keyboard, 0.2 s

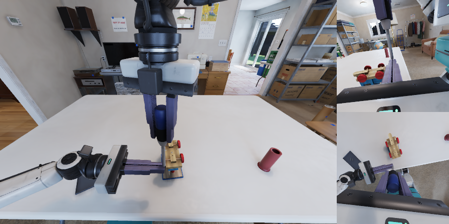R -15 194 201, 0 100 -1, 94 -1 -35, 30. L -24 339 202, 99 11 3, 3 0 -100, 1. Base. Camera 495, 0 54 84, 100 0 0

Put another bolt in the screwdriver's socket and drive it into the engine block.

R> x30 L> x1
